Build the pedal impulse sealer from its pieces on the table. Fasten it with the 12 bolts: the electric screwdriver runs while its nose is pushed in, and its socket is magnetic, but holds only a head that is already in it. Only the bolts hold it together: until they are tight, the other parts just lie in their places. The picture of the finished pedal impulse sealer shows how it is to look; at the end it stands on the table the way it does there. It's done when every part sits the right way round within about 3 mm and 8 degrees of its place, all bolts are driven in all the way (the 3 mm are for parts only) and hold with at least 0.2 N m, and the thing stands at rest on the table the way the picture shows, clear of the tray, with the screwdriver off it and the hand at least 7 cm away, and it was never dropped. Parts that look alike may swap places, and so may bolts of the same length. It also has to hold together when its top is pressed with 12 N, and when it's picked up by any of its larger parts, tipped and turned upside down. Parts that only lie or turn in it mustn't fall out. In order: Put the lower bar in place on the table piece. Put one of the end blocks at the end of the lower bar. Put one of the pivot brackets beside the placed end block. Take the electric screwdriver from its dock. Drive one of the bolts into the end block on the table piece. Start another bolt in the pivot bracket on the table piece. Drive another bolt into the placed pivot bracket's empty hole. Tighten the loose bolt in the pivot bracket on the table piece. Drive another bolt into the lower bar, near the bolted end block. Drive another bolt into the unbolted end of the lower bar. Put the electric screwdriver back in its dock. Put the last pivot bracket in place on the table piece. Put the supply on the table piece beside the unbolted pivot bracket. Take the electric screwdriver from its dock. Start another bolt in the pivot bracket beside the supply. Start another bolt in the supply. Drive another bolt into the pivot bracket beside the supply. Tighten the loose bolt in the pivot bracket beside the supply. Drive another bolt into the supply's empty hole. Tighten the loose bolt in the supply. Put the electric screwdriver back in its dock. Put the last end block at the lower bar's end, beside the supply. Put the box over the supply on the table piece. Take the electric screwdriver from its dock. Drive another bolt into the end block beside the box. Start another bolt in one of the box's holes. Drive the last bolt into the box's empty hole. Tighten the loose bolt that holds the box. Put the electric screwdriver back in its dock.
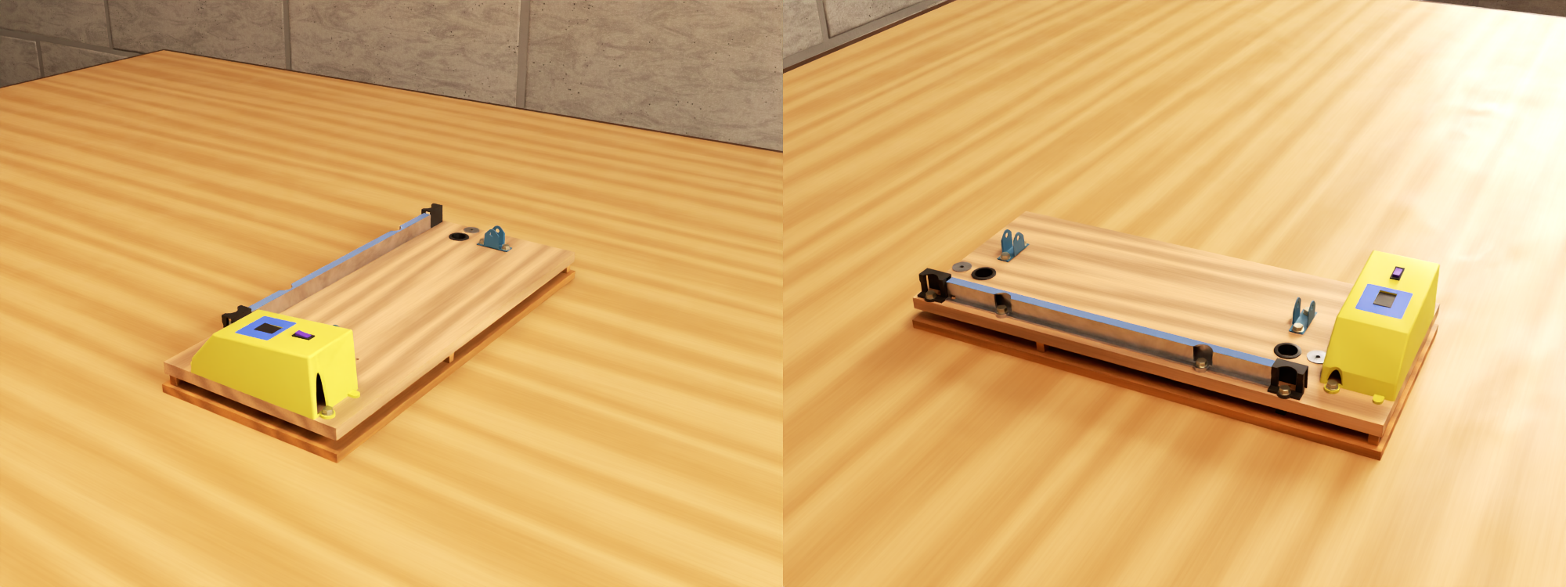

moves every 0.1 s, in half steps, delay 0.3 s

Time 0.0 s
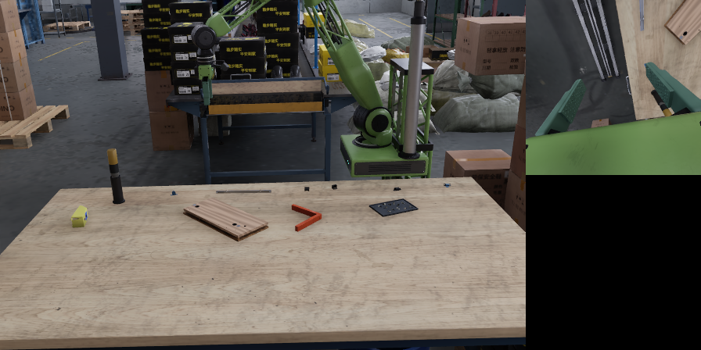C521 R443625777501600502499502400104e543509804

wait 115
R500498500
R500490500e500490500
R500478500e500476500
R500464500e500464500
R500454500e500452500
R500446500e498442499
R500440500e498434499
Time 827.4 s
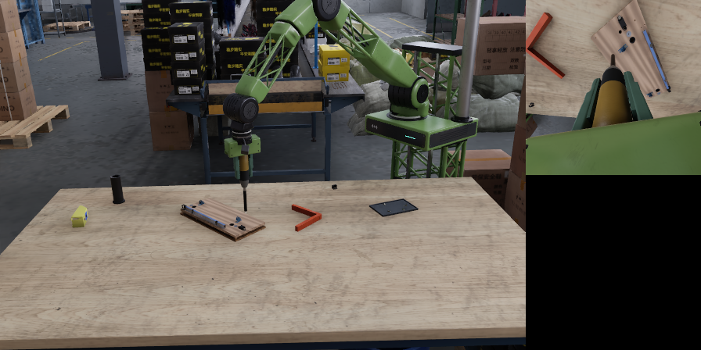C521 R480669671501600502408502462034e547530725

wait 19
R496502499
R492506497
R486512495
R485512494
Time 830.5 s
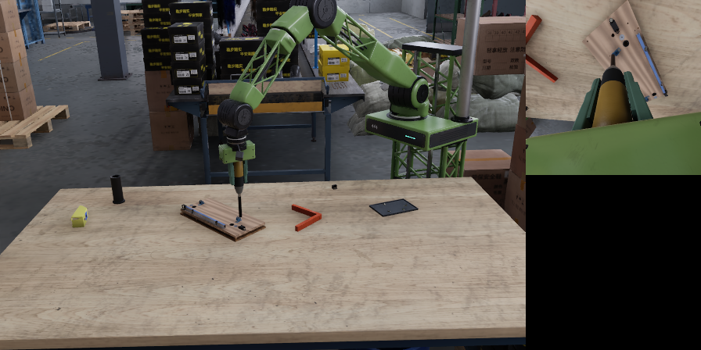C521 R475674669501600502408502462034e544535724

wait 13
R498500499
hold
R498502499
hold
R500502500
hold
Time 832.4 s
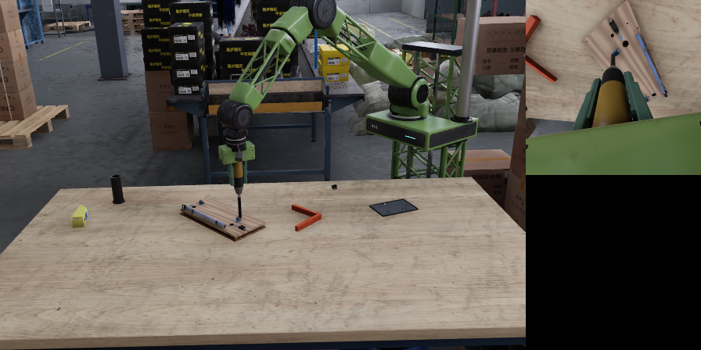C521 R475674669501600502408502462034e543536723

R500502500
R499502502
R499502502
R500502500
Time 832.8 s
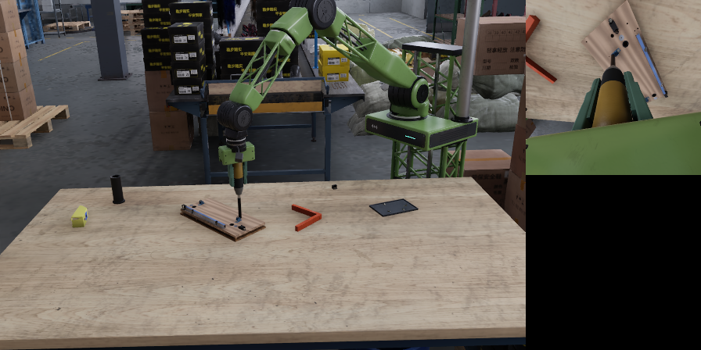C521 R475675669501600502408502462034e543536723

R500502500
R500498500
hold
hold
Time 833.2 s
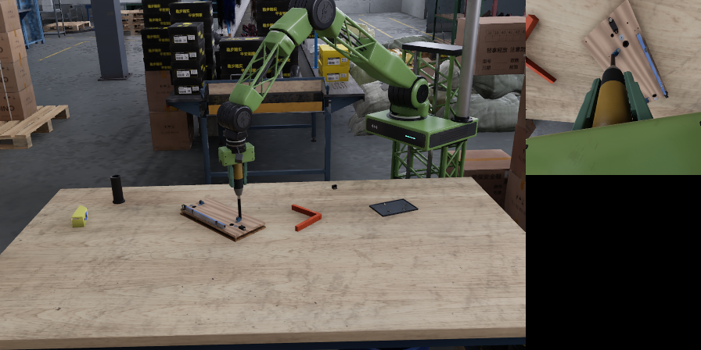C521 R475676669501600502408501462034e543537723

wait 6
R503500499
R507500497
R506500499500498500500
R503500502
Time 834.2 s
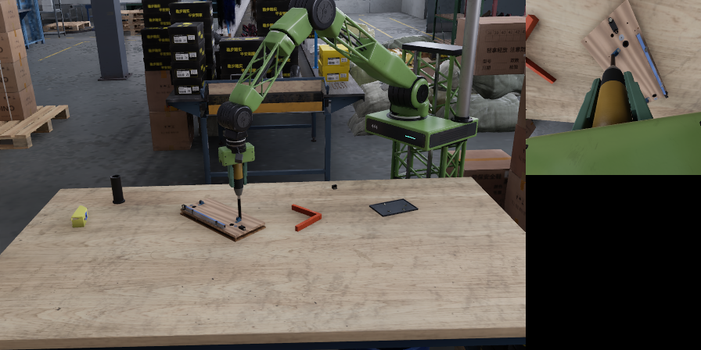C521 R475676669501600502408502462034e543537723

R499500504
R498500503
R496500502
R496500499
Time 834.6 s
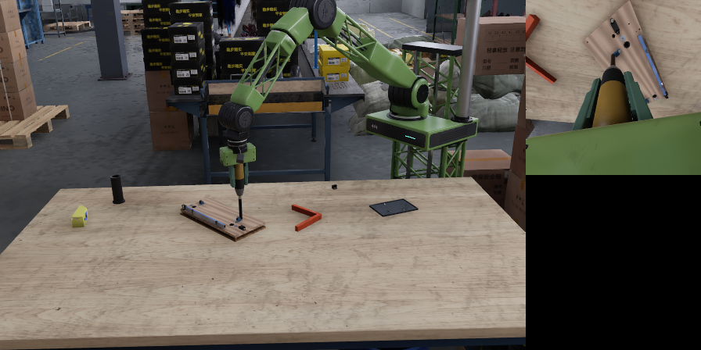C521 R476676669500600501408501461034e543536723

R499500497
hold
R501500498
R502500501
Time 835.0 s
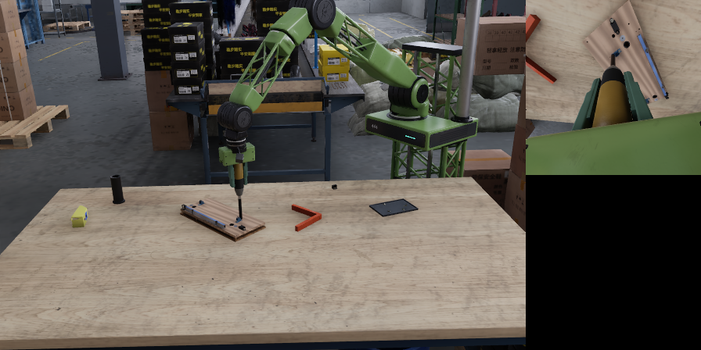C521 R475676669502600502408502461034e543537723

hold
hold
R499500502
hold
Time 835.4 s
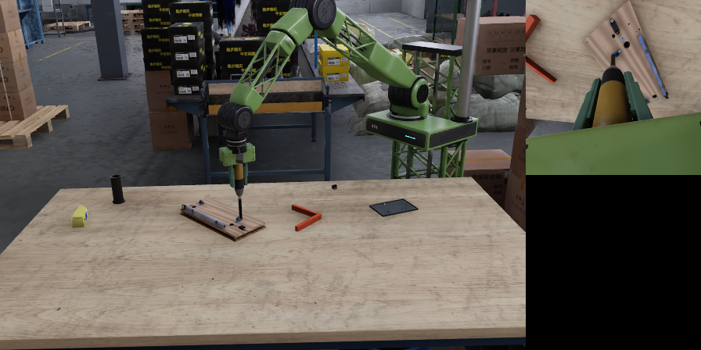C521 R475676669501600502408501461034e543536723

R497500501
hold
hold
R500502500
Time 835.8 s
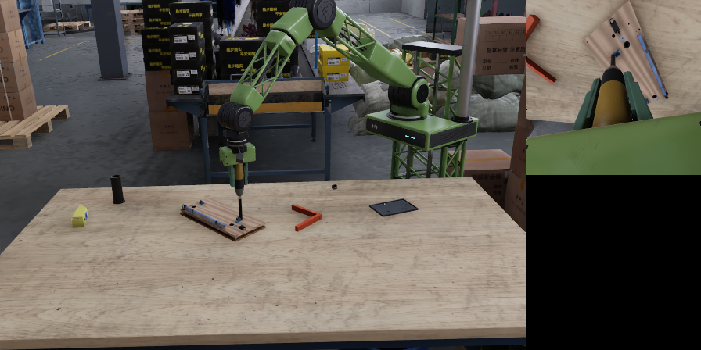C521 R475676669501600502408502461034e543536723

hold
R500504500
R499506502
R499506502
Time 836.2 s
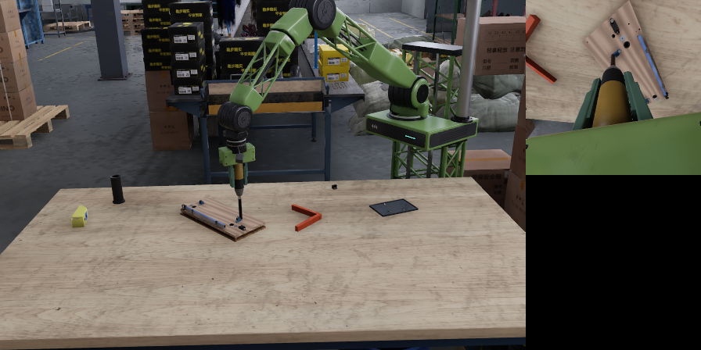C521 R475676669501600502408502461034e543537723

R499506502
R500506500
R500508500
hold
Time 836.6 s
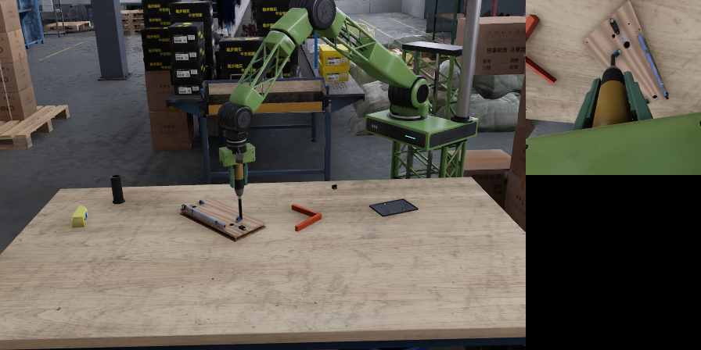C521 R475676669501600502408502461034e543537723

R499508502
hold
hold
hold
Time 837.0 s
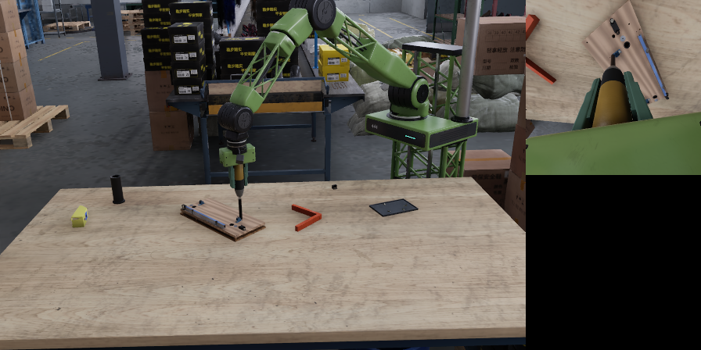C521 R475677669501600502408502461034e543537723

hold
hold
R499508502
hold
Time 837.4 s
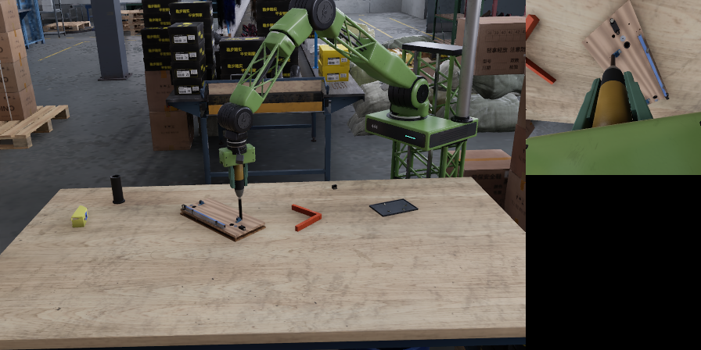C521 R475677669501600502408502461034e543537723

R500508500
hold
hold
R497508501
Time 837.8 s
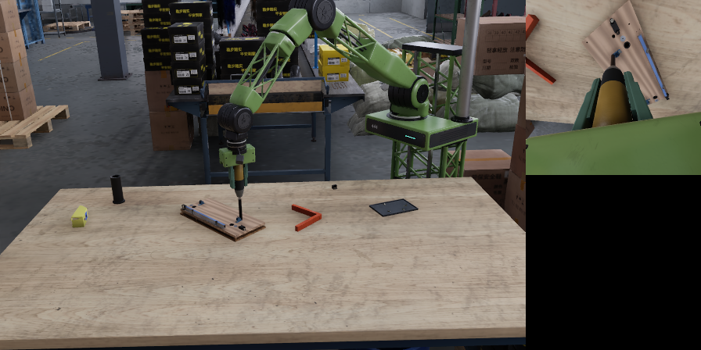C521 R475677669501600501408502461034e543537723

hold
hold
R500508500
hold
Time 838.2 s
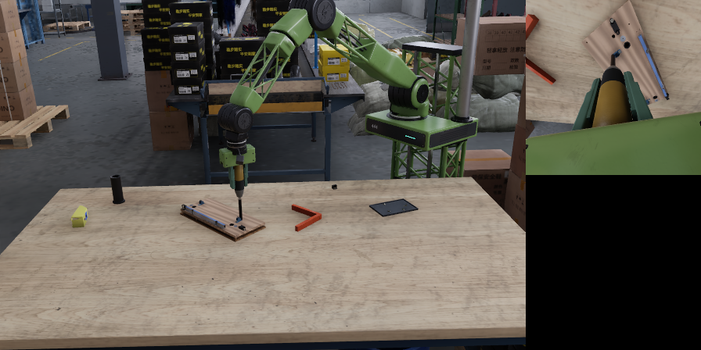C521 R475677669501600502408502461034e542538723

hold
hold
hold
R500508500
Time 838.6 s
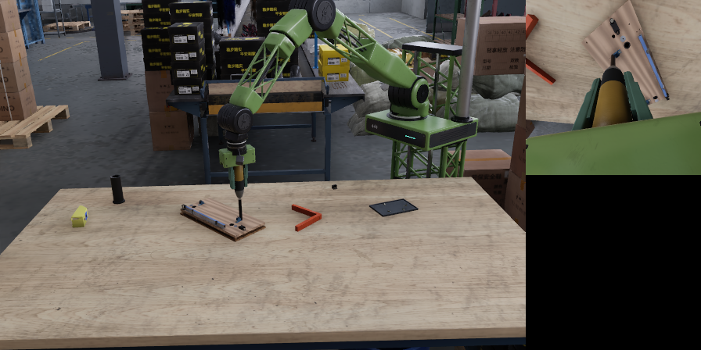C521 R475677669501600502408502461034e543538723

hold
hold
hold
hold
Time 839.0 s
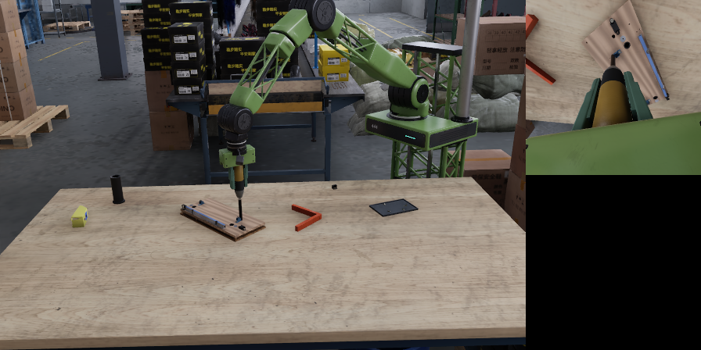C521 R475678669501600502408502461034e543538723

hold
hold
hold
hold
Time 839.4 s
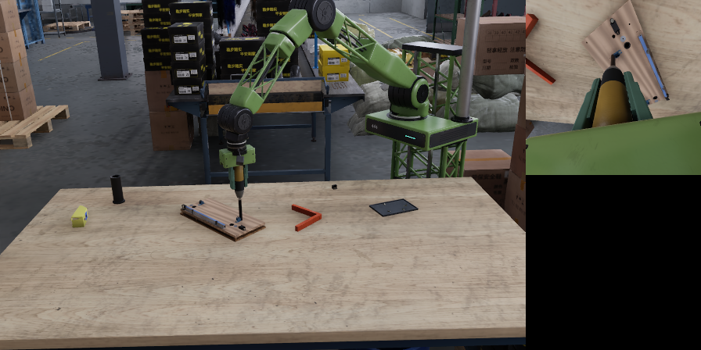C521 R475678669501600502408502460034e543538723

R500504500
R500500500
R500498500
R500500500
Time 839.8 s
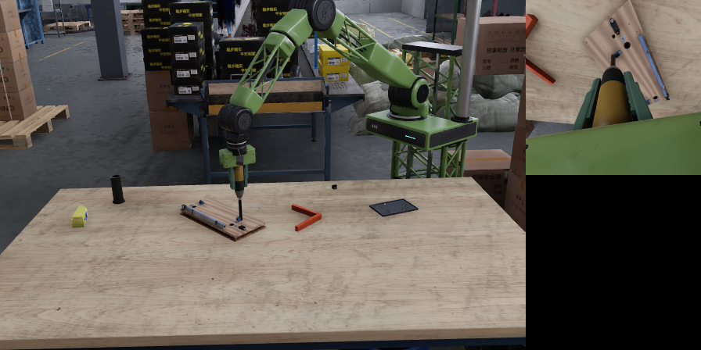C521 R475677669501600502408502461034e543537723

R500500500
R500498500
hold
hold
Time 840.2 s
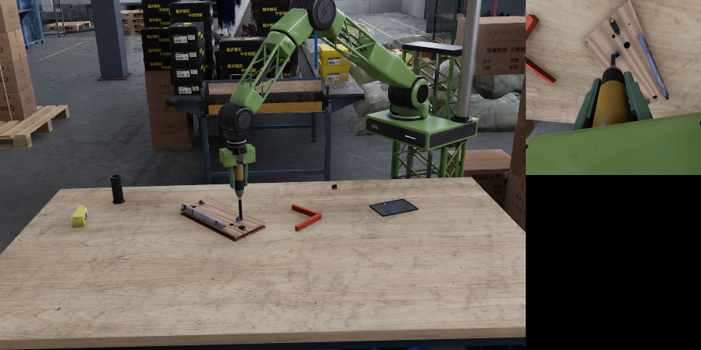C521 R475677669501600502408502461034e543537723

hold
hold
hold
hold
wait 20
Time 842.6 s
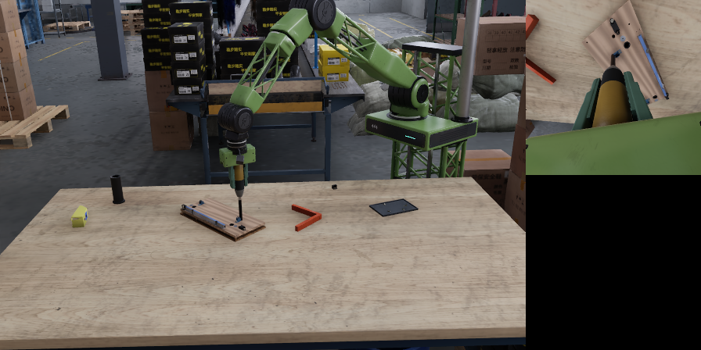C521 R475677669501600502408502461034e543537723

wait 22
R499498502
R499498504497500501500
R499498509493500503500
R499498512492500502500
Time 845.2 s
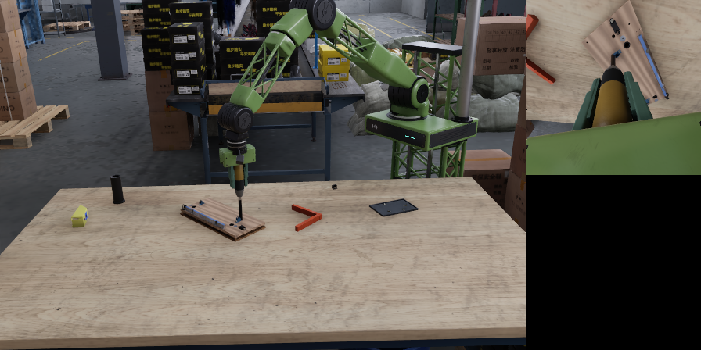C521 R475677669501600502408502461034e543537723

R500498514489502502500
R502498516487502501500
R500498517487500501500
R500500517487500501500
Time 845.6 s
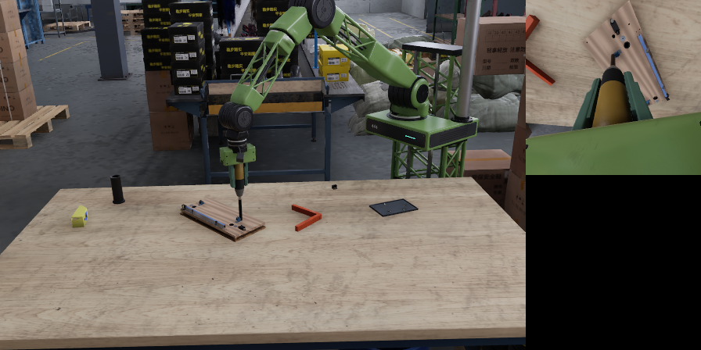C521 R475677670501600495408499461034e542534727

R502500518487500501500
R502500516490500500500
R500500514490500500500
R500502514490500500500
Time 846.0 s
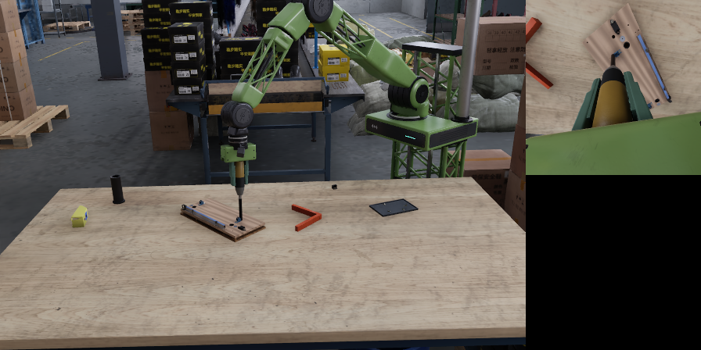C521 R476677674500598481408493462034e541531732

R500502514492500502500
R500500514492500502500
R500500514492500502500
R500500514492500502500
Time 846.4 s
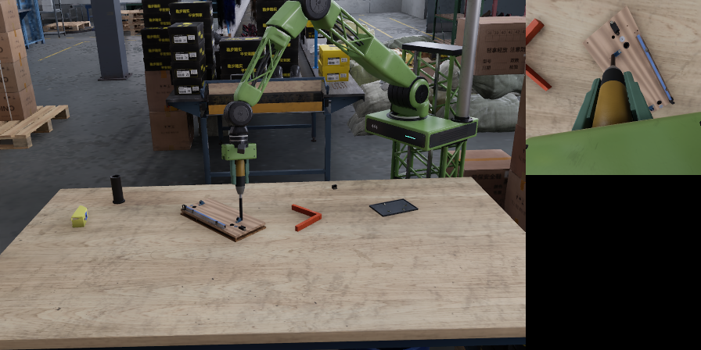C521 R476678676500596473408490462034e539529737

R499500512492500502500
R500498510494500501500
R499496509
R499490509497500501500
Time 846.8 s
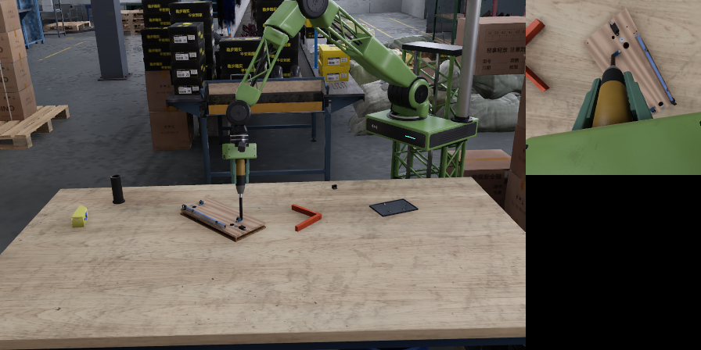C521 R476679679500594466408486463034e538528740

R501488506500500500500
R501484503503500499500
R497478493504500498500
R495474487506500499500
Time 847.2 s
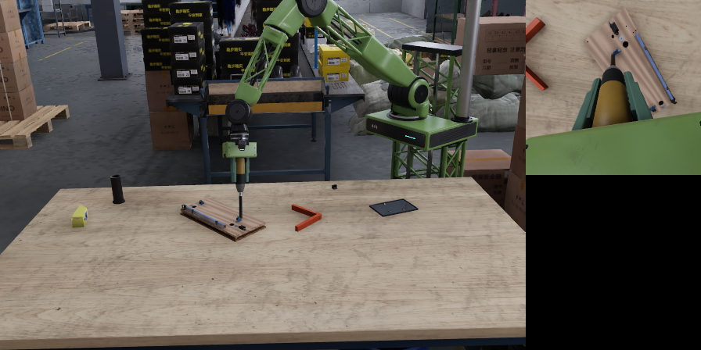C521 R476678680499593463408485463034e538527742

R491478477513500499500
R486484471520500499500
R483490464527500499500
R480488462532500500500
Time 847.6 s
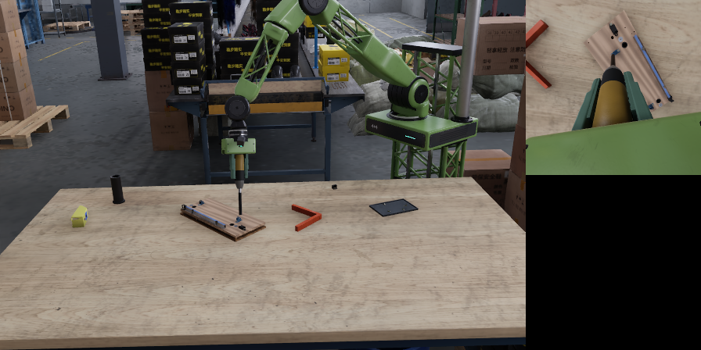C521 R475673679500595468408487463034e540526740

R479488459530500501500
R480492465526502501500
R483494472520502499500
R485494475514500500500
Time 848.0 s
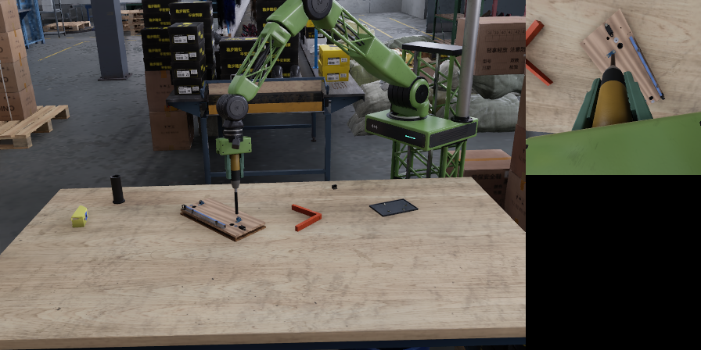C521 R470670670501600491408497461034e542532729

R491496484
R497496493502500501500
hold
hold
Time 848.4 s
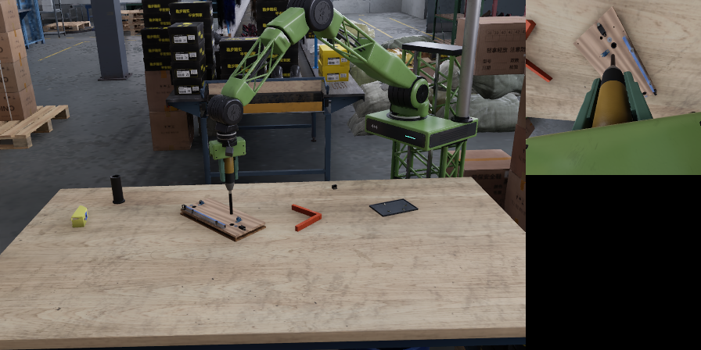C521 R467669665501600502408501462034e541539723

hold
hold
hold
hold
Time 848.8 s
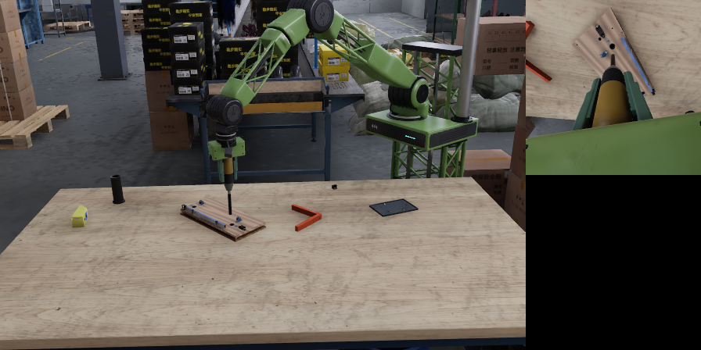C521 R467669665500600502408501462034e541539723

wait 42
R503502499
R507506497
R511512498
R514518497
R514518500
R516514501
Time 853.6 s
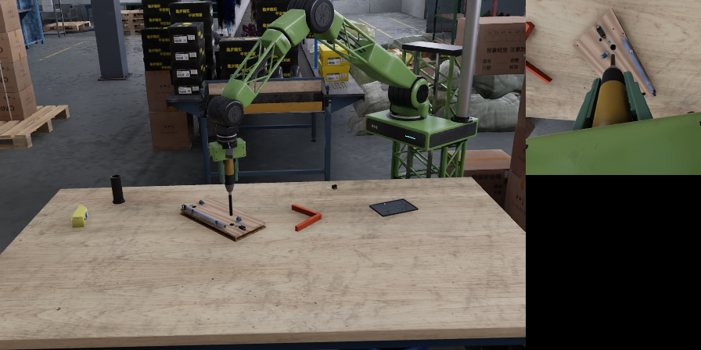C521 R468671665500600502408501462034e541539722

R513508502
R508504503
R505502503
hold
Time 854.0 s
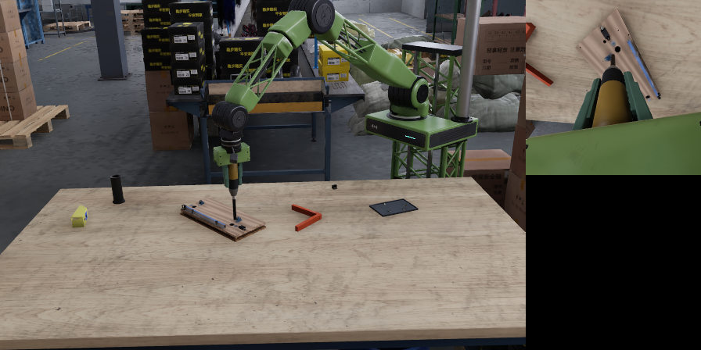C521 R471675665500600502408501462034e542539721

hold
hold
hold
hold
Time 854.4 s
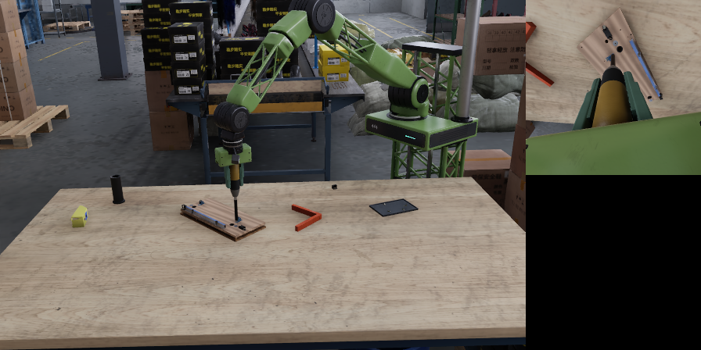C521 R472675665500600502408501462034e542539721

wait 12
R500500500
hold
R500502500
hold
R500502500
hold
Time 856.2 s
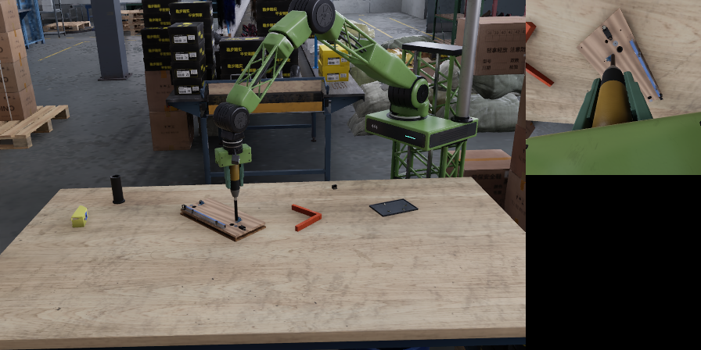C521 R472675665500600502408501462034e542539721

R500498500
hold
hold
hold
